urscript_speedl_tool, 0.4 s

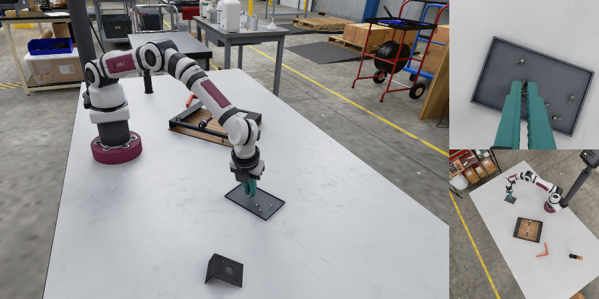R 80 544 670, 15 94 31, 89 1 -45, 6. Camera 575, 1 52 86, 100 -1 0

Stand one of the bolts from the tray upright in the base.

speedl(in_tool([-0.008, -0.041, 0.000, 0.23, 0.11, -0.59]), a=5)
rq_move(239)
